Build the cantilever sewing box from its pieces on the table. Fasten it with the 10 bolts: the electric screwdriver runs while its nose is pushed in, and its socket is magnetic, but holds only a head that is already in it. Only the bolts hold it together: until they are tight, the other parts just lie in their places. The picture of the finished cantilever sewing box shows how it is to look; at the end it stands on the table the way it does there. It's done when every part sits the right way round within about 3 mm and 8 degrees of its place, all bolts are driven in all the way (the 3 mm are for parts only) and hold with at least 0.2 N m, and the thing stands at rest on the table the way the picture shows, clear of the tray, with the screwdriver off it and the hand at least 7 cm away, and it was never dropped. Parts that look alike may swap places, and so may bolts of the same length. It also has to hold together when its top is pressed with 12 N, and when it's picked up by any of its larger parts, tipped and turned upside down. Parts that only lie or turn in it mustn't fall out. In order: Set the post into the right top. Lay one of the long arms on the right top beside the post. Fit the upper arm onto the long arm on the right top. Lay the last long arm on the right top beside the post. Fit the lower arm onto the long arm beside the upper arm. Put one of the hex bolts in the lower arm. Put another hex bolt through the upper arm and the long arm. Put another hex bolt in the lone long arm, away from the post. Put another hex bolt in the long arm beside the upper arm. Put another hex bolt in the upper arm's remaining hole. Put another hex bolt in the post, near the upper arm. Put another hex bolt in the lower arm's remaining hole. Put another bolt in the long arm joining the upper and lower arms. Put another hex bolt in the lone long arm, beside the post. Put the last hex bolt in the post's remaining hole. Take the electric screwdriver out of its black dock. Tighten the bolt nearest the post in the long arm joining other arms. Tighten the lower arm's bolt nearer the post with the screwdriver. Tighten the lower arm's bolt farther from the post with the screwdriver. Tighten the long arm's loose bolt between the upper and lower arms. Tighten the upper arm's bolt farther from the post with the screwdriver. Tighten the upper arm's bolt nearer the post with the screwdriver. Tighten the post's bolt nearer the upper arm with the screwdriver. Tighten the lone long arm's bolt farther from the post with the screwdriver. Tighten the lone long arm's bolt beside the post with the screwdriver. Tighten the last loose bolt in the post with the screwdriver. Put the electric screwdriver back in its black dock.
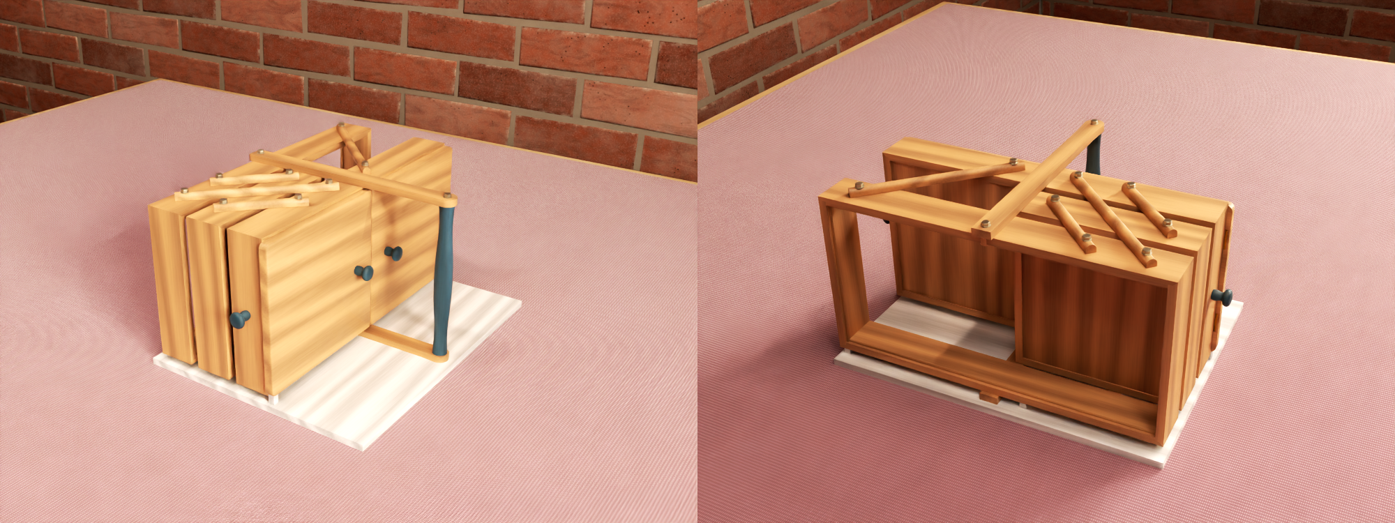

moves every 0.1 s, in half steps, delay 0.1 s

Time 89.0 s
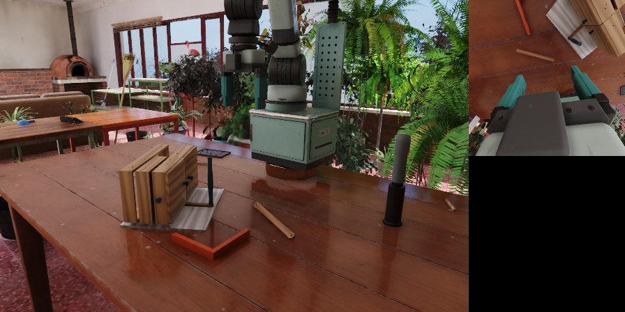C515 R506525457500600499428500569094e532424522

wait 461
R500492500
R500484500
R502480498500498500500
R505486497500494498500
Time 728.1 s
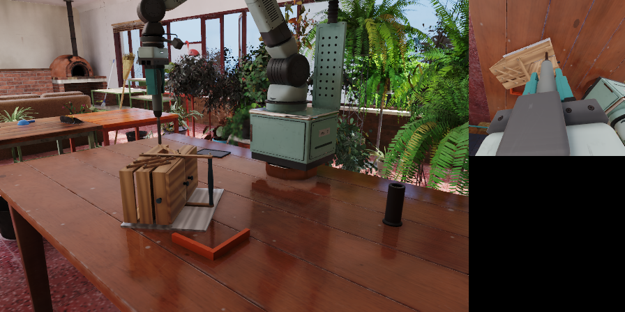C515 R441520509500600501528499596035e509426537

hold
hold
hold
R500506500
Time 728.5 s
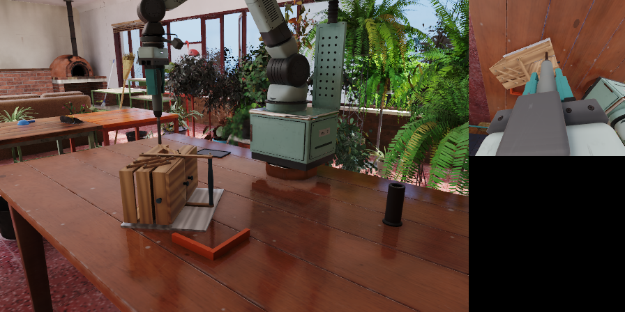C515 R441520509500600501528499596035e509426537

hold
hold
R500506500
hold
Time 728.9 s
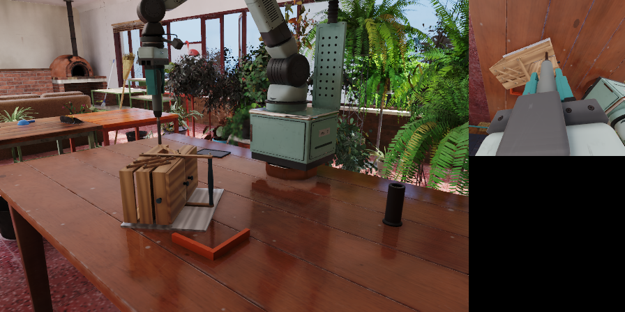C515 R441520509500600501528499596035e509426537

hold
R500506500
R500508500
hold
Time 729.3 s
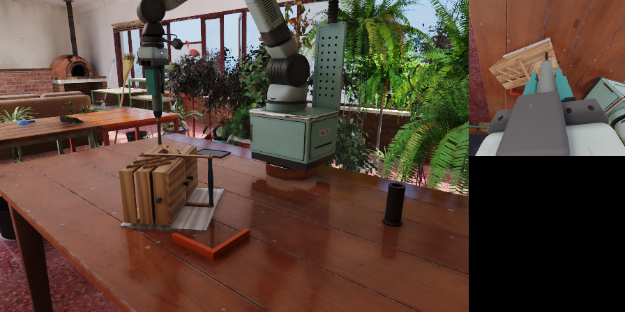C515 R441520509500600501528499596035e508426537

hold
hold
hold
hold
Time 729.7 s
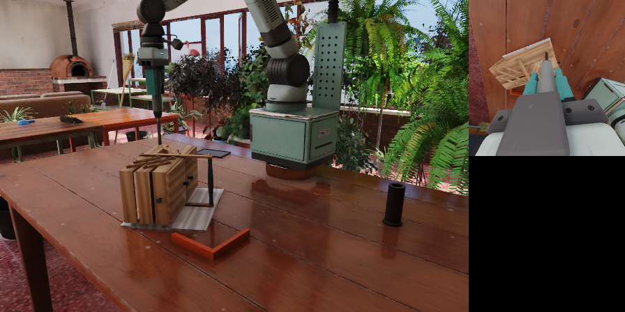C515 R441521509500600501528499596035e508426537

hold
hold
R500508500
hold
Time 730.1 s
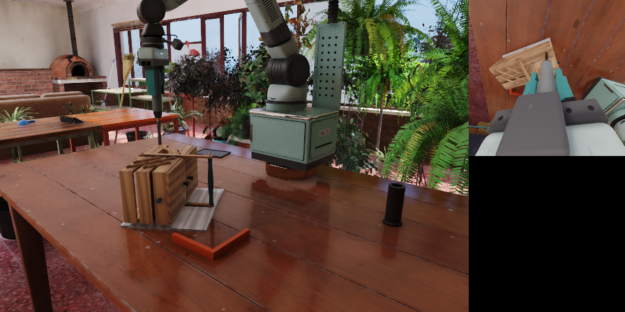C515 R441521509500600501528499596035e508426537

hold
hold
hold
hold
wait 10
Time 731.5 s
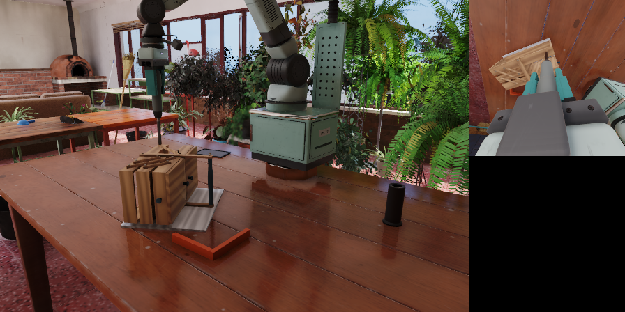C515 R441521509500600501528499596035e508426537

hold
hold
hold
hold
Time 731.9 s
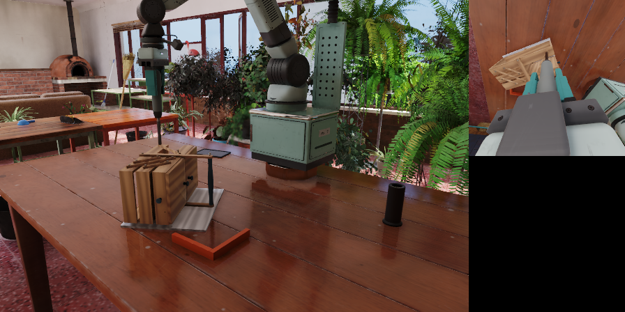C515 R441521509500600501528499596035e508426537

hold
hold
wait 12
R500506500500498500500
R500500502500492500500
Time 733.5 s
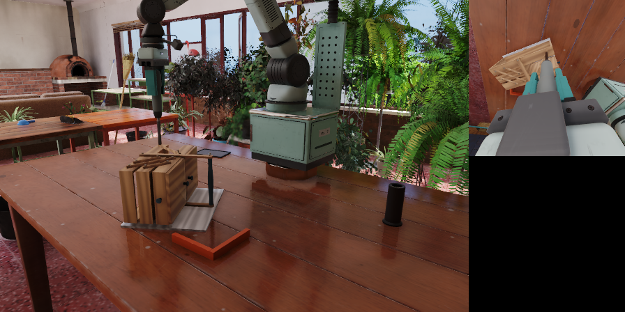C515 R441521509500600501528499596035e508426537

R502496502500486502500
R502492500
R500488500
R498482500
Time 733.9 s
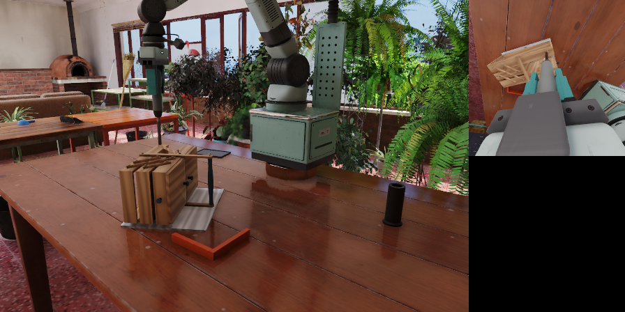C515 R442520509499600501522500598035e509425538

R500480498
R508484489500502500500
R516484478500506500500
R526482466500510500500
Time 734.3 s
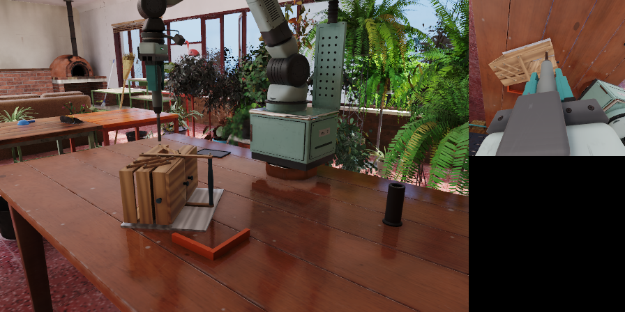C515 R442517508499600501523499597035e510425538

R534482455500510500500
R544488442
R547498435
R547502435
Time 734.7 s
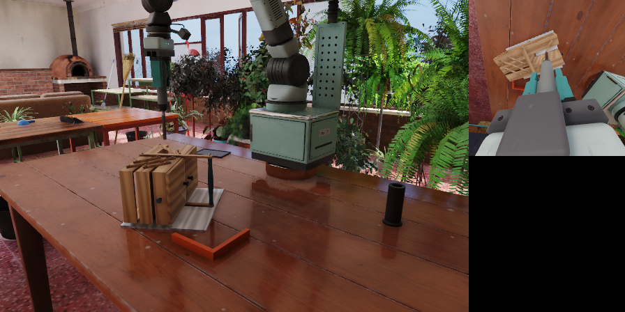C515 R449514499499600501528499596035e514424536

R542504440
R534506451
R524510463
R513510480
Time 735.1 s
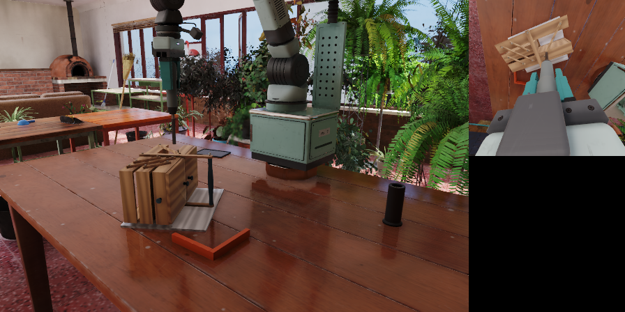C515 R457515488499600501528499596035e517424532

R506508491
hold
hold
hold
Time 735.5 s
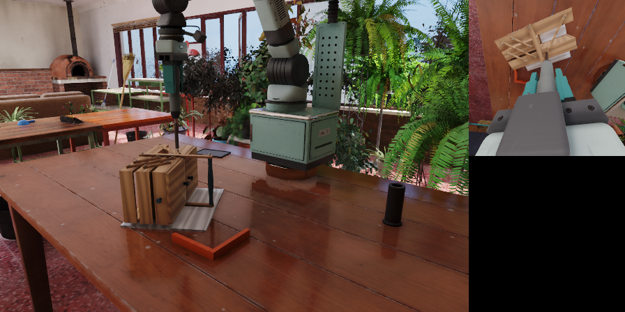C515 R459517485499600501528499596035e517424530

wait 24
R502500500
R502502500
R504502501
hold
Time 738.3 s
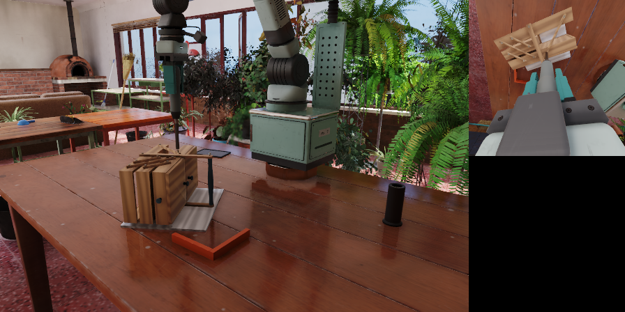C515 R459518485499600501528499596035e517424530

R500500500
R498502500
R498502500500508500500
R500500500500524500500
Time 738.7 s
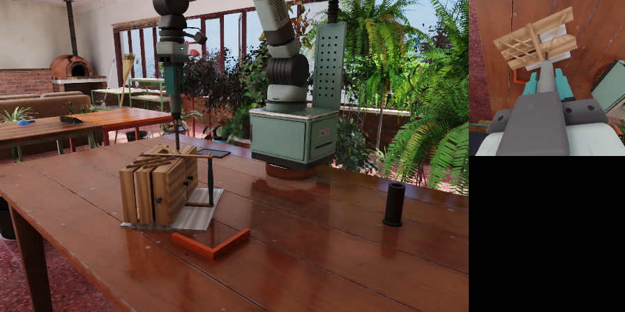C515 R459518485499600501528499596035e517424530

R500500500500536500500
R500500500500540500500
R500498500500540500500
R500498500500540500500
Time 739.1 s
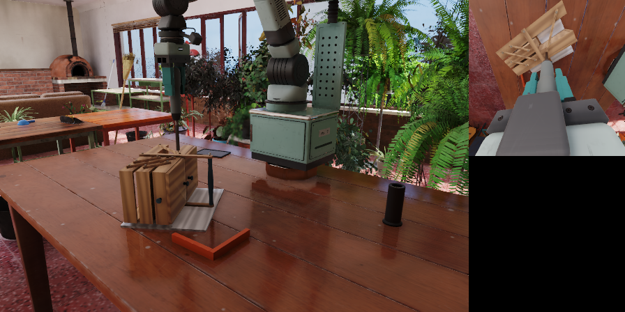C515 R459519485500600501551499586035e517425529

R500498500500542500500
R500498500500542500500
R500498500500534500500
R500498500498518500500
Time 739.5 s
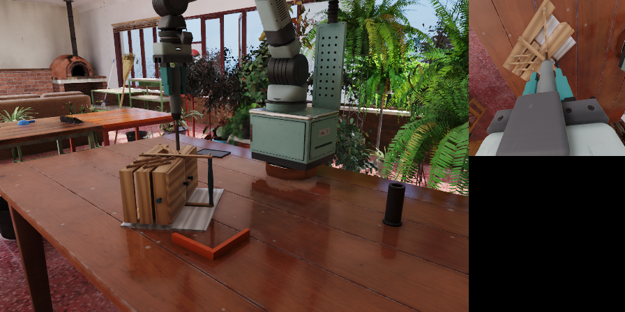C515 R459519485500600501573499568035e518425528

hold
R502498500
hold
hold
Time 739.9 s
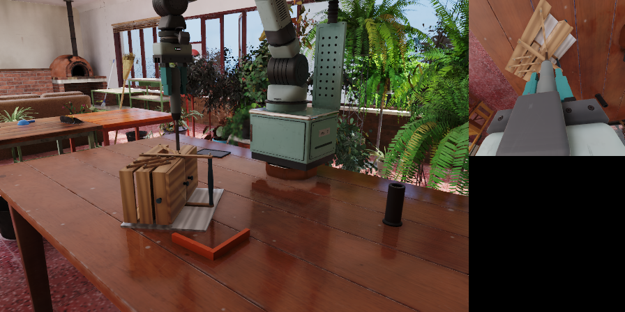C515 R459519485500600501577500564035e519425528

hold
R500498500
R498500502
hold
R498500502
hold
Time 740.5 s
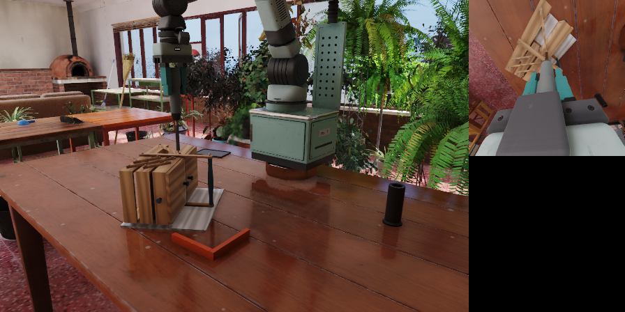C515 R459519485500600500577499564035e518425528

R500502502
R500504502
R500506502
R500506500
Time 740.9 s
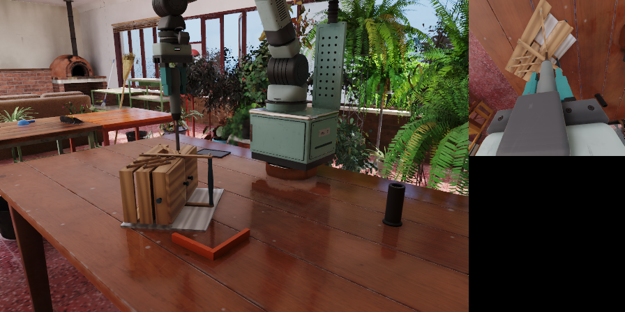C515 R459519485500600500576500564035e518425528

R500506500
R500506500
R500508500
hold
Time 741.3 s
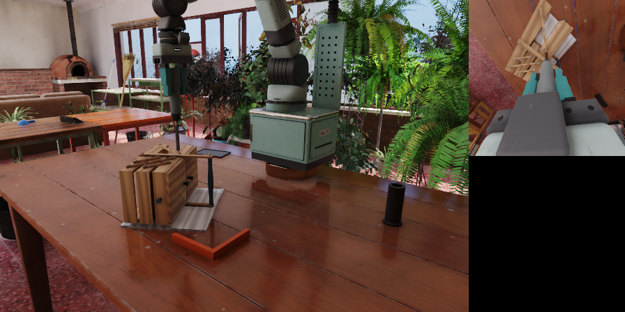C515 R459519485500600500576500564035e518425528

hold
R500508500
hold
hold
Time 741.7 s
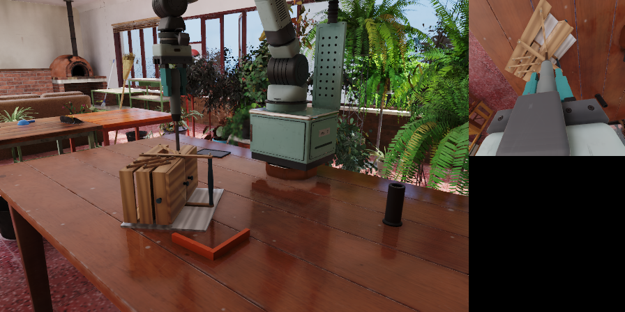C515 R459519485500600500576499564035e518425528

hold
hold
hold
hold
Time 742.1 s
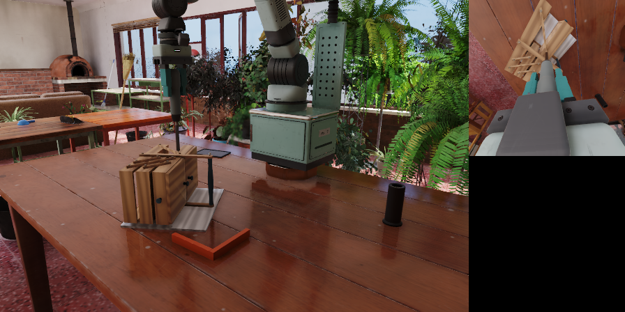C515 R459520485500600501577499564035e518425528

hold
hold
hold
R500506502
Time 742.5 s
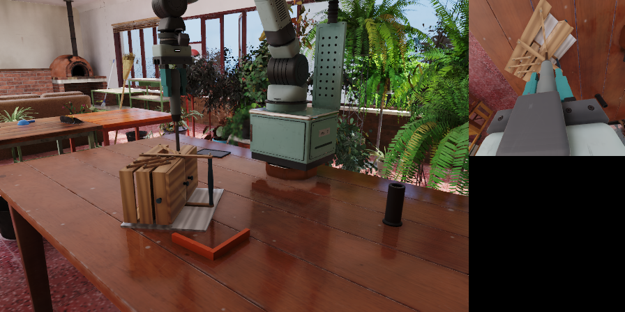C515 R459520485500600501576499564035e518425528

hold
hold
R500506502
hold
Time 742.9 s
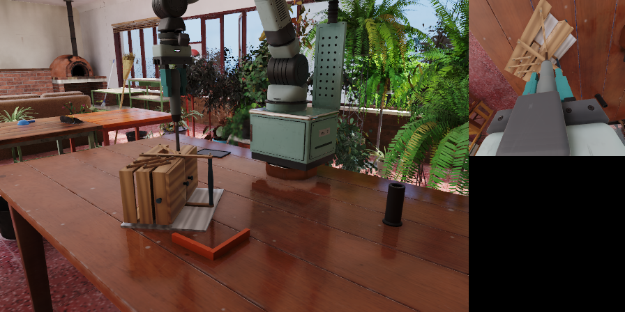C515 R459520485501600500576499564035e518425528

hold
R500506502
hold
R500506502
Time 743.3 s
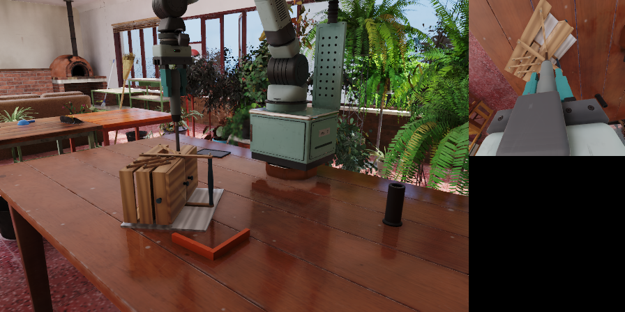C515 R459520485501600500576500564035e518425528

R500508502
hold
hold
hold
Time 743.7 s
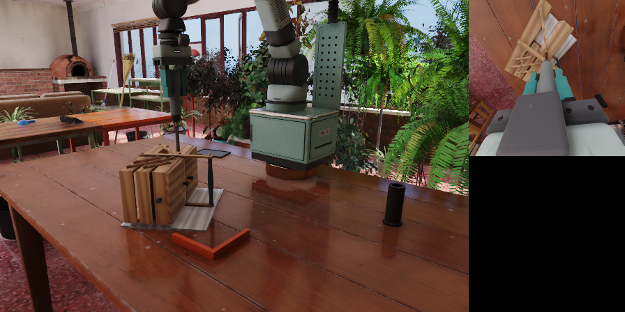C515 R459520485500600500576500565035e518425528

hold
hold
hold
R500506502
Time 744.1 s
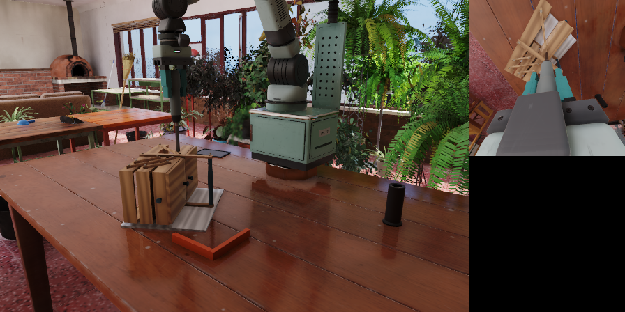C515 R459520485500600500576500564035e518425528

R500508502
hold
hold
R502506500
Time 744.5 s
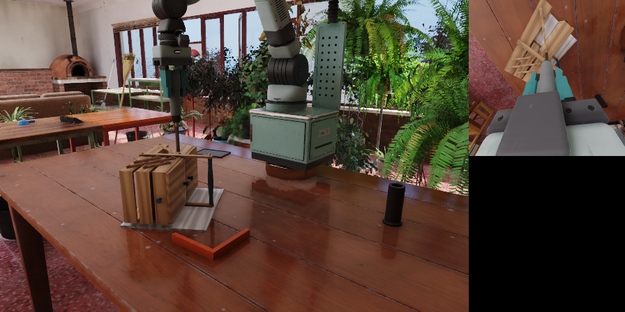C515 R459521486500600500576500565035e518425528

hold
hold
R502508502
hold
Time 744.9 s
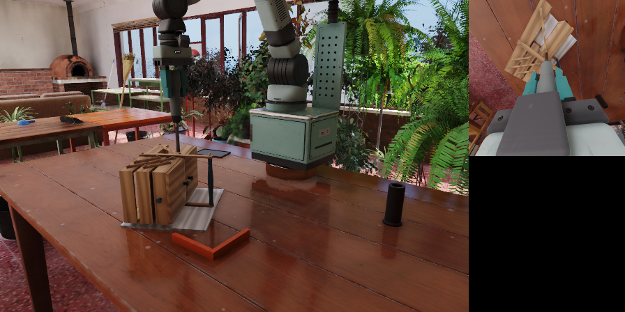C515 R459521485500600500576500564035e518425528

hold
hold
hold
hold
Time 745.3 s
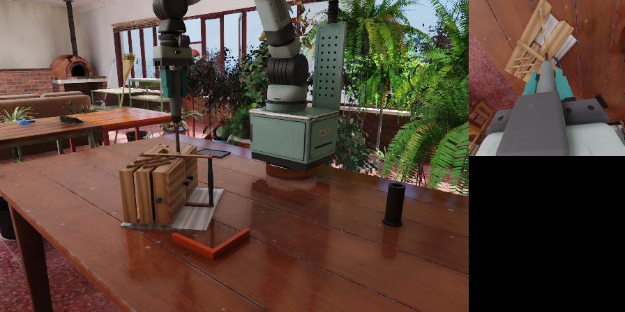C515 R459521486500600500576500564035e518425528

hold
hold
hold
hold
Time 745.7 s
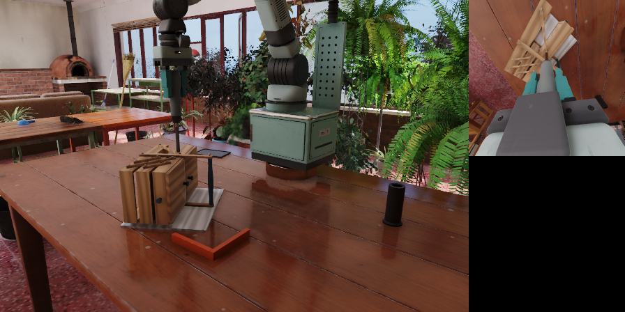C515 R459521486500600500576500565035e518425528

R500508500
hold
hold
hold
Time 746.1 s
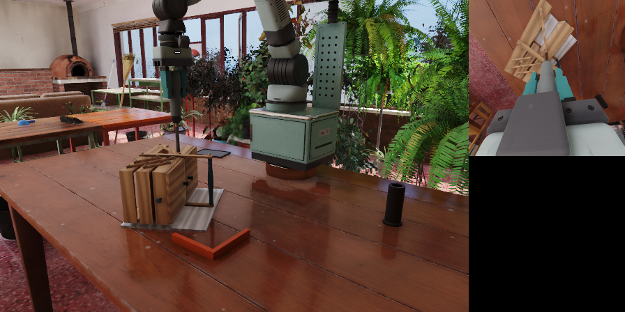C515 R459521485500600500576500564035e518425527

hold
hold
hold
hold
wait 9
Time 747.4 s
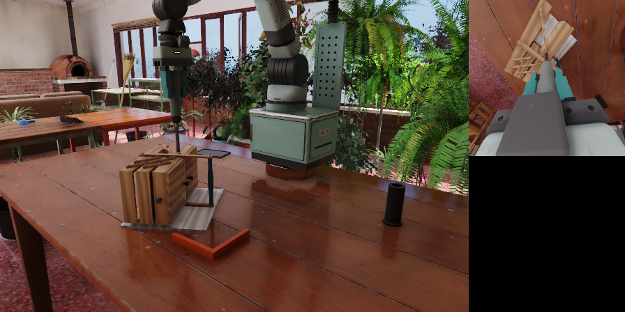C515 R459521485500600500576500564035e518425527

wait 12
R502502502500494500500
R500496502500486500500
R500492502
R500490502
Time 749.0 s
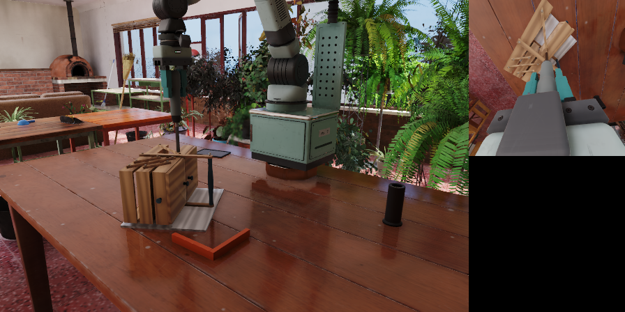C515 R459521485500600500575500566035e518425528

R502484502
R502478500
R507482495
R516484490500504500500
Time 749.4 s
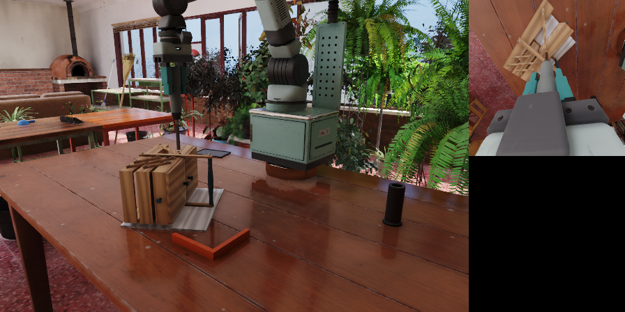C515 R459518486500600500572500569035e519424529

R529482484500508500500
R540480480500512500500
R551486474
R562496469
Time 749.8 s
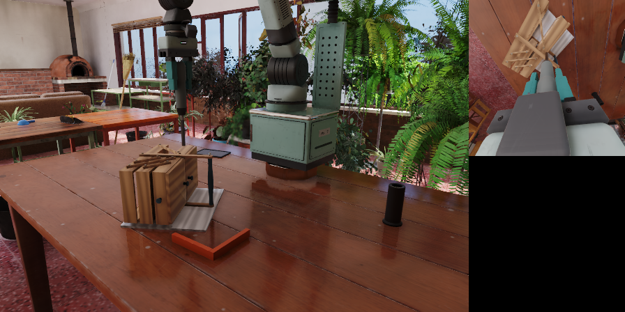C515 R465515483500600501576500565035e522423529

R566500468
R562502469
R551504474
R537510482
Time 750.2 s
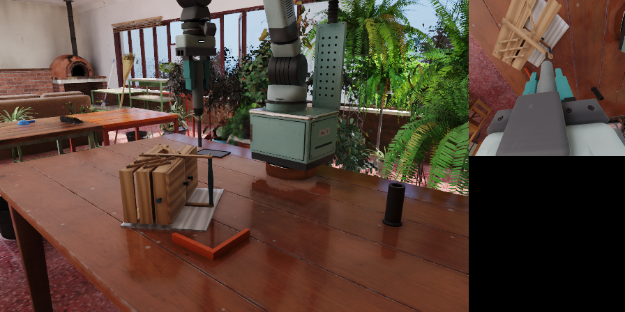C515 R477515477500600500577500564035e528421530

R522510489
R511510494
hold
hold
